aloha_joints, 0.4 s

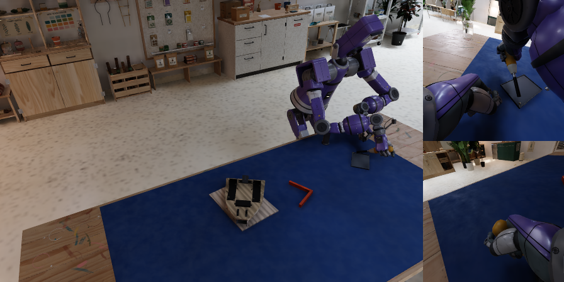R joints 58 9 -46 98 -2 -91 117, 560 1 53, 34 48 -81, 54 -80 -25, 0, tips 36 63 103, 20 35 70, 5 34 69, -9 32 64. L joints 60 42 -85 134 -5 -73 132, 356 -11 36, 10 -66 -74, -91 -36 20, 0, tips 35 -65 102, 21 -42 64, 5 -40 64, -10 -38 58. Torso joints 408. Base. Camera 1391 -1472 1104, -77 34 -54, 43 90 -5
[1.054, 0.732, -1.484, 2.330, -0.079, -1.272, 2.310, 0.00, 0.035, -0.065, 0.102, 0.021, -0.042, 0.064, 0.005, -0.040, 0.064, -0.010, -0.038, 0.058, 1.009, 0.165, -0.809, 1.713, -0.041, -1.580, 2.034, 0.00, 0.036, 0.063, 0.103, 0.020, 0.035, 0.070, 0.005, 0.034, 0.069, -0.009, 0.032, 0.064, 0.408, 0.000, 0.000, 0.000]

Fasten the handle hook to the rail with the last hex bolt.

[1.052, 0.732, -1.486, 2.328, -0.081, -1.270, 2.311, 0.00, 0.035, -0.065, 0.102, 0.021, -0.042, 0.065, 0.005, -0.040, 0.064, -0.010, -0.038, 0.059, 1.023, 0.162, -0.812, 1.707, -0.033, -1.592, 2.032, 0.00, 0.034, 0.066, 0.101, 0.021, 0.044, 0.056, 0.005, 0.044, 0.060, -0.010, 0.041, 0.053, 0.408, 0.000, 0.000, 0.000]
